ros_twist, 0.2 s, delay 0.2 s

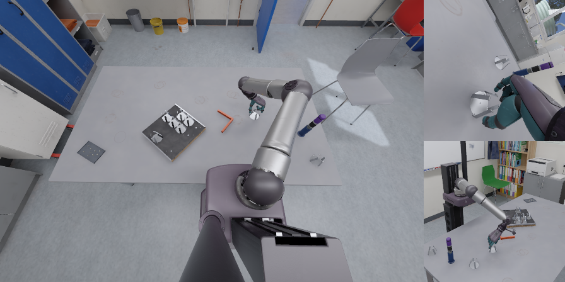R 594 -142 51, -31 -2 -95, 6 -100 0, 43, tips 15 7 125, 15 87 125, 7 44 74, -10 40 66, -21 39 59. Base. Camera 4 154 849, 41 1 -91, 1 -100 0

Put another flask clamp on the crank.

twist: {linear: {x: 0.000, y: 0.000, z: 0.000}, angular: {x: 0.00, y: 0.00, z: 0.00}}
gripper: {position: 0.027}
thumb: {thumb_x: 0.000, thumb_y: 0.027, thumb_z: 0.000}
index: {index_x: 0.000, index_y: -0.034, index_z: 0.000}
middle: {middle_x: 0.000, middle_y: 0.000, middle_z: 0.000}
ring: {ring_x: 0.000, ring_y: 0.000, ring_z: 0.000}
little: {little_x: 0.000, little_y: 0.000, little_z: 0.000}
cmd_vel: {linear: {x: 0.000, y: 0.000}, angular: {z: 0.00}}
